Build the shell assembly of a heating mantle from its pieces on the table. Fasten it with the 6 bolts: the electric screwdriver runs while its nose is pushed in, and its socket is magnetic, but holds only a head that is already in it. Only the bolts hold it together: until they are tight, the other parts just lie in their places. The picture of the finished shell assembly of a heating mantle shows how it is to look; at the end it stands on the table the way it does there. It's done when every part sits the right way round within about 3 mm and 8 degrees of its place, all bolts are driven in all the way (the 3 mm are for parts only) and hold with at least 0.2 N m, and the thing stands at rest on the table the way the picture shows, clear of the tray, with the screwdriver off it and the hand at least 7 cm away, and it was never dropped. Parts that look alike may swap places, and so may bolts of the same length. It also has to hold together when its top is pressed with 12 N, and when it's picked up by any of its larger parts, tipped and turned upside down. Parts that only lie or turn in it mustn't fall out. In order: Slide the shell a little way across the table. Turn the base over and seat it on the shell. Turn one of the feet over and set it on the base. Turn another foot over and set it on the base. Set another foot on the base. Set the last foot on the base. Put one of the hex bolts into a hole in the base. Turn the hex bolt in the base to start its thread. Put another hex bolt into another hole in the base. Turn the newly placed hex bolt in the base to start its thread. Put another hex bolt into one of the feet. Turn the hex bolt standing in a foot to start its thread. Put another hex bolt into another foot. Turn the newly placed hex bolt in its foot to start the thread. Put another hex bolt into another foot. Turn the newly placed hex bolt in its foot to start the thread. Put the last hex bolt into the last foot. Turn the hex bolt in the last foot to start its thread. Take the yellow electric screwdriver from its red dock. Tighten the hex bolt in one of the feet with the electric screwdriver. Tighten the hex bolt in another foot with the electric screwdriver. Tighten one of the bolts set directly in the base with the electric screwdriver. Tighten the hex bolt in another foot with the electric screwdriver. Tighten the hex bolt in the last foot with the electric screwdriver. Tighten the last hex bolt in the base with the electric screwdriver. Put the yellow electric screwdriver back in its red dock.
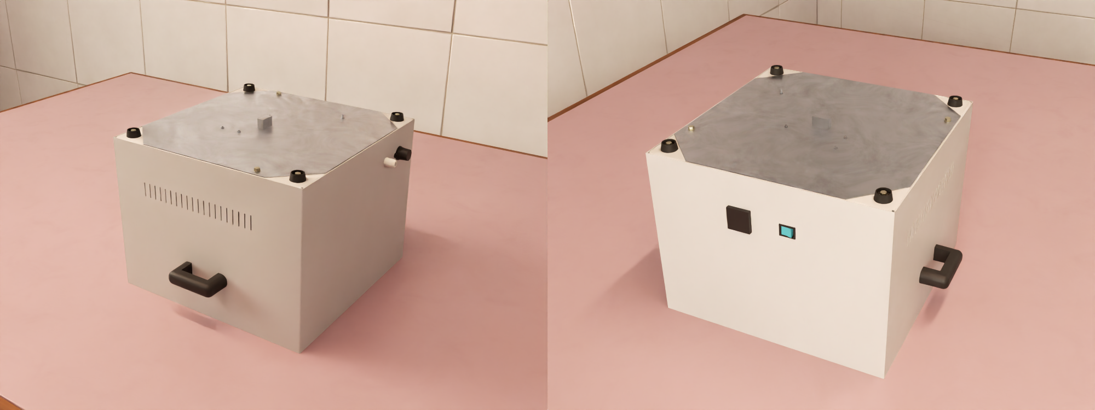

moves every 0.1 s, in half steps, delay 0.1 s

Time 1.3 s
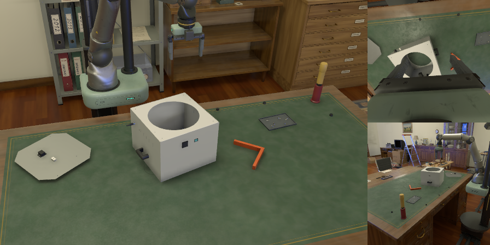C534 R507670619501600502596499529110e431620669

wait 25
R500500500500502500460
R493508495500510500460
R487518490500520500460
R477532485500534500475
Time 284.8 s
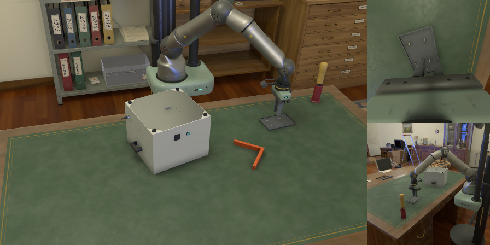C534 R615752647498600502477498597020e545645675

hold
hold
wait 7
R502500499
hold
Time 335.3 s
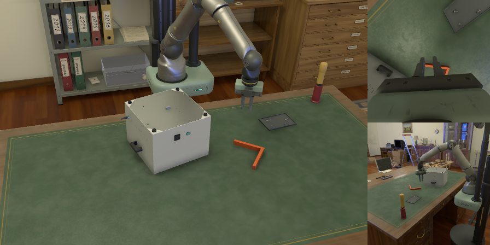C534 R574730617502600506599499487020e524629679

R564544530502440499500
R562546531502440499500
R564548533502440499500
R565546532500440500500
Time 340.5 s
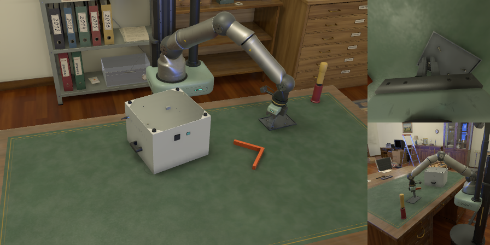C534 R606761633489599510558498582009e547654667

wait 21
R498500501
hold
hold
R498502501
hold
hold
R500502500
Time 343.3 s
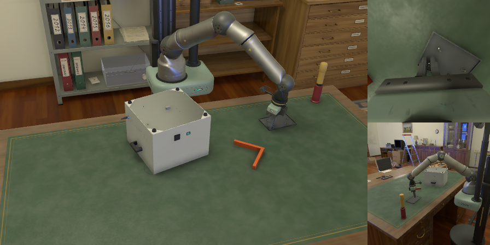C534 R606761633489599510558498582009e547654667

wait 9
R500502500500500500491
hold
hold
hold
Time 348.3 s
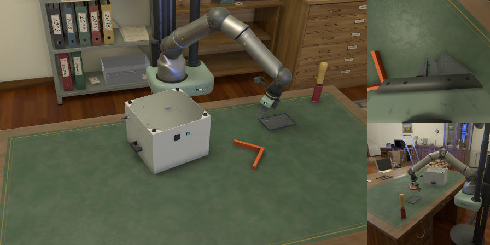C534 R588746633470593521548495588006e541649667

R405450496520478533500
R410450495518478534500
R410450495515480534500
R407452494514480535500
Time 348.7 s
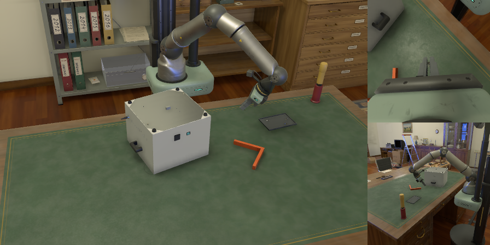C534 R568735632445579526535493594006e537646666

R407450497512478537500
R408446499512478537500
R409446497509478536500
R411446496507478536500
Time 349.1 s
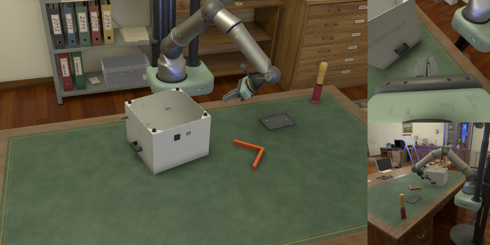C534 R547724632423560523522491597006e534642669

R412446495507478536500
R411448493507478536500
R414452494504478536500
R420456494501480533500
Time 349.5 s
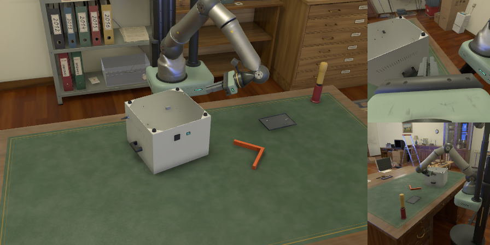C534 R528713631407536511508490599006e530636673

R438464494502484524500
R461474496501490517500
R480486498501494510500
hold
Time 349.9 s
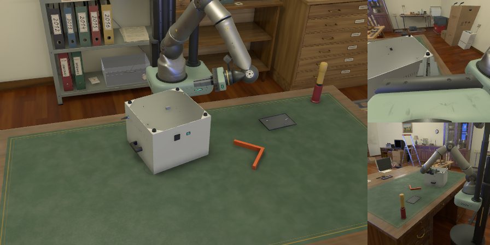C534 R516706630402520502500490599006e527632676

hold
R500500500
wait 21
R493500501500500503500
R480500498499500506500
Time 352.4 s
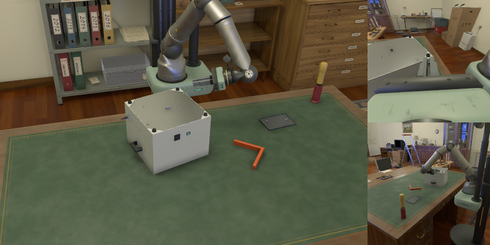C534 R515705630402520501499490599006e526631677

R466500497499500508500
R453498497502498512500
R446498498502498514500
R443498498499498514500
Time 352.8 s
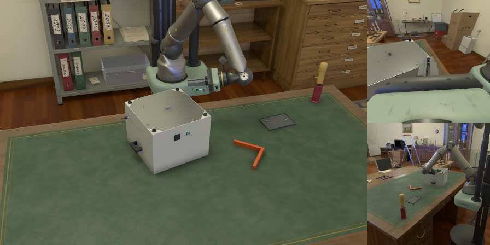C534 R507705630401512500499489599006e524631676

R456504497499498511500
R473512499501500507500
R489514499
hold
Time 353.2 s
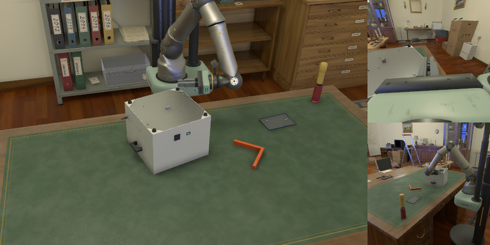C534 R499706629400505500499489599006e524632674

hold
R500500500
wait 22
R500500500501500502500
hold
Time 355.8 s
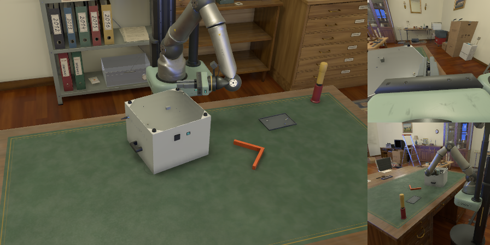C534 R498707629400504500499489599006e524632674

R500502500501500502500
R500506500
R500508500
R500506500
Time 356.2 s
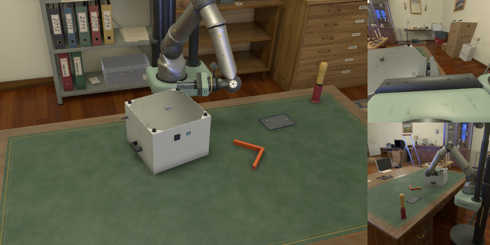C534 R498708629400503500499488599006e525633673

R500504500
hold
hold
hold
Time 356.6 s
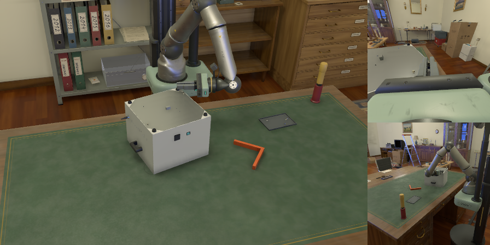C534 R498709629400503500499488599006e525633673

Re509500508
hold
R501500502498500504500
R500500500499500508500
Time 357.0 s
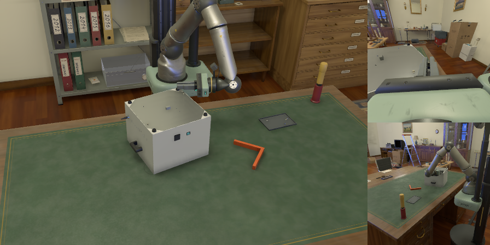C534 R498709629400503500499488599006e526633674

R500502500
R500502500500500503500
R500502500
hold
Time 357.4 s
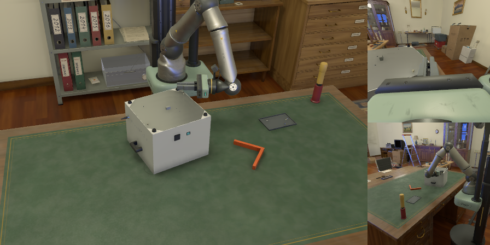C534 R498709629400499500500489599006e527635673

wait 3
R500500500500500500515
R500500500500500500507
hold
R503498500
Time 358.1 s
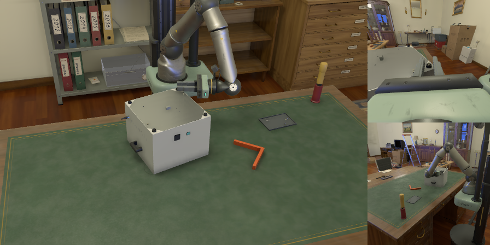C534 R498709629400499500500489599020e528635673

R511494501
R521488501
R528484500
R527484501
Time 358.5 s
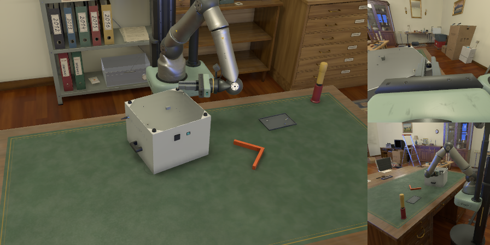C534 R501708629400499500500489599013e528635673

R523486502
R514490501
hold
hold
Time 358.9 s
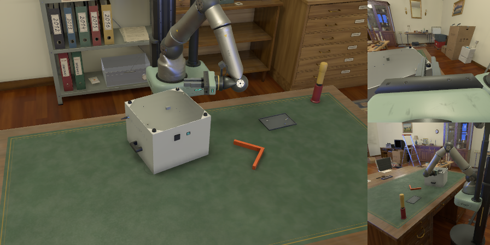C534 R506705630400499500500489599013e529634675

hold
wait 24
R500500500499500496507
R499500498498500486500
R496500498497502471500
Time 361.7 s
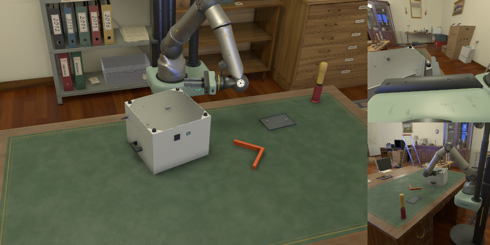C534 R506705629400500500500489599017e529634675

R493500501495504457500
R492498499496506446500
R492498499497506440500
R492500496497504437500
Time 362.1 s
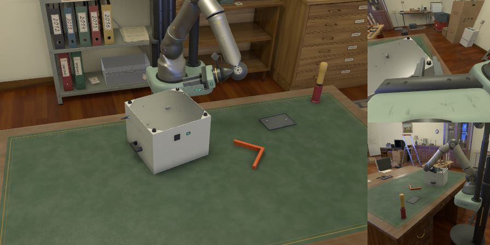C534 R504705629405531502500492600020e519626682

R493498498497504437500
R492498499497504437500
R490500501497502437500
R487500500497500437500
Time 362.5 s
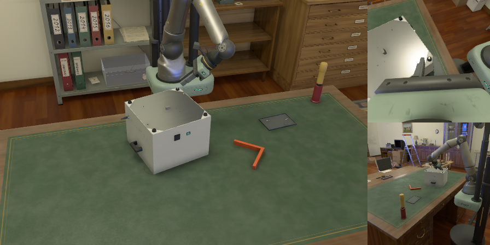C534 R503704629430571504500494600020e504617695

R487502500499500436500
R488504502500500438500
R490504503500500443500
R490502501499500452500
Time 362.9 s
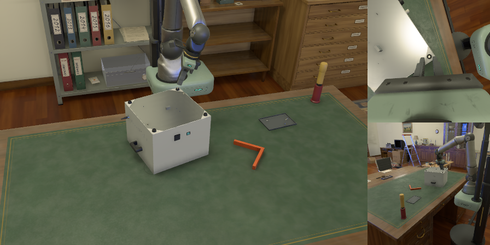C534 R500705629471596503498496600020e494613708

R492502499499500464500
R496502501501500479500
hold
R500500500499500498500
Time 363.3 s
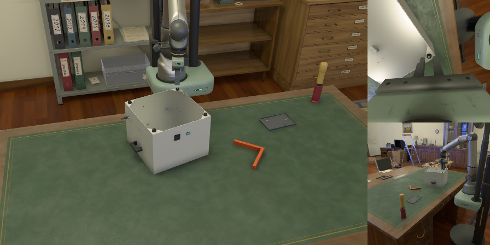C534 R498705629499600502497498600020e491612712

hold
hold
hold
hold
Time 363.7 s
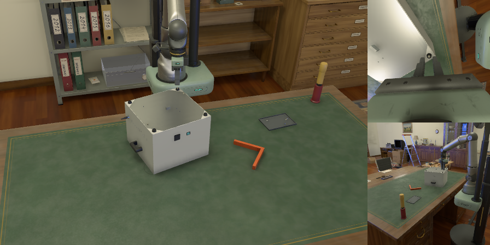C534 R498705629499600501497499600020e491612712

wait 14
R500500500500502500493
R500500500500528500500
R500502500502564499500
R500504500502582499500
R500504500500584500500
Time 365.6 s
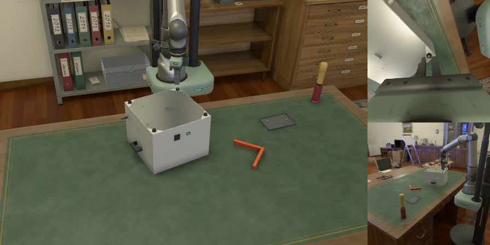C534 R498705629500600502521498598013e491612712

R500504500500584500500
R500504500500584500500
R500504500500586500500
R500504500500584500500
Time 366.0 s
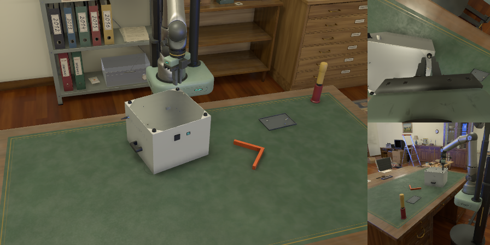C534 R499706629501600502581498558013e491612712

R500510500500556500500
R501516502
R501516502
R501514502500500500500
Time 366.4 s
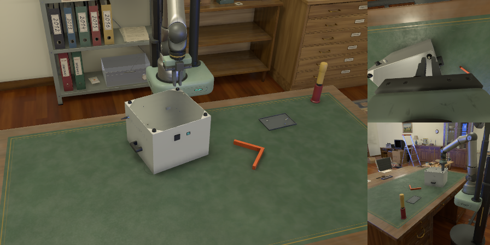C534 R499709629502600501596498529013e491612711

R500510500
R502508499
hold
R500502500
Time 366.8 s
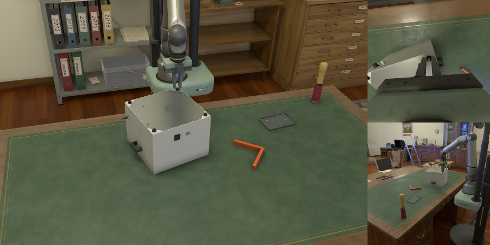C534 R499711629502600501596498528013e491612710

hold
hold
hold
R500500500500500500497
hold
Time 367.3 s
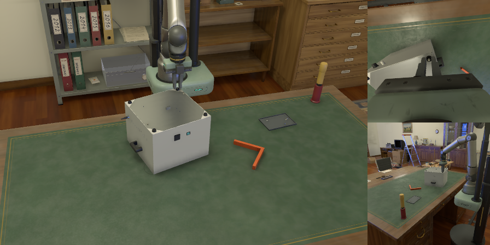C534 R499711629502600501596498529013e491612710

R500500500500500500497
hold
R500500500500500500497
hold
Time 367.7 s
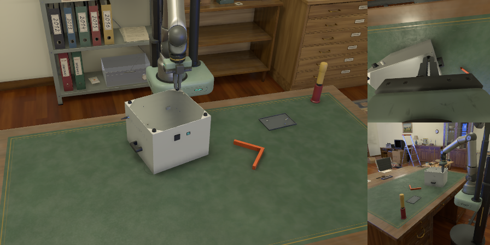C534 R499711629502600501596498529005e491612710

hold
R500500500500500500507
hold
hold
hold
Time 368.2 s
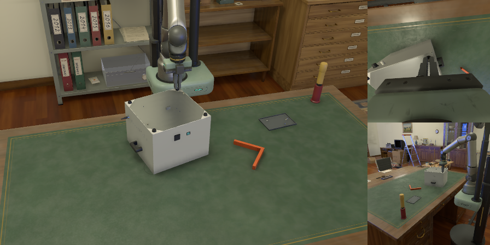C534 R499711629502600501596498529005e491612710

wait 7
R500500500500500500506
hold
R500500500500494500500
R500500500500462500500
R500502500500428500500
R500502500500412500500
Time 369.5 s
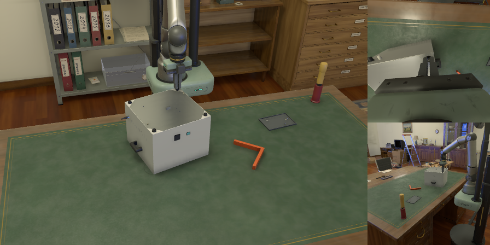C534 R499711629501600501588498547005e491612710

R500502500501410502500
R501502502501410502500
R501502502500410500500
R500502503500412500500
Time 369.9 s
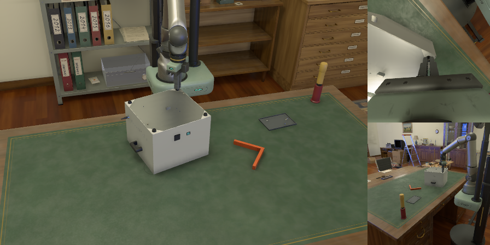C534 R499711629500600502537498593005e491612709

R498502501500412500500
R498502501500410500500
R498502501500410500500
R497502500500410500500
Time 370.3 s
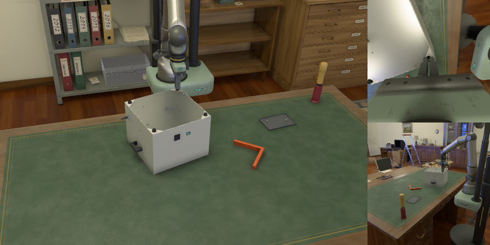C534 R498711629499600501470499595005e491612710

R499502498501410502500
R499502498501410502500
R499502498500410500500
R500502497499412498500
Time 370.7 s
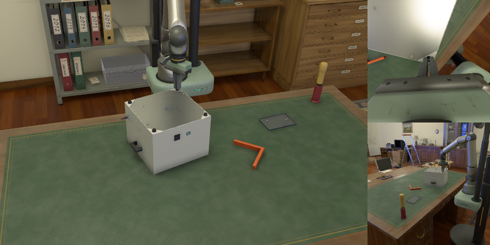C534 R498711629499600501416498554005e491613709

R500502497500460500500
R502502499498534501500
R500504500498578501500
R500504500500592500500
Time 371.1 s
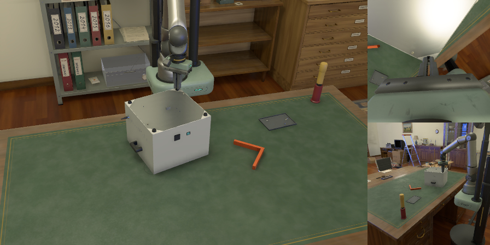C534 R498711629498600500412499548005e491612709

R500504500500594500500
R500504500500596500500
R500504500500594500500
R500504500500594500500
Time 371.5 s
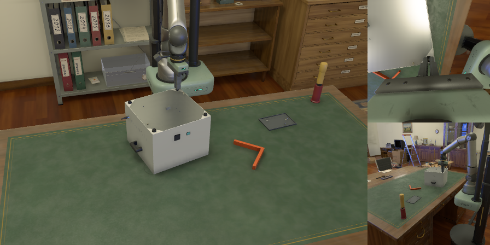C534 R498711629499600501472498596005e491612709

R500504500500594500500
R500504500500594500500
R500504500502596499500
R500504500502596499500
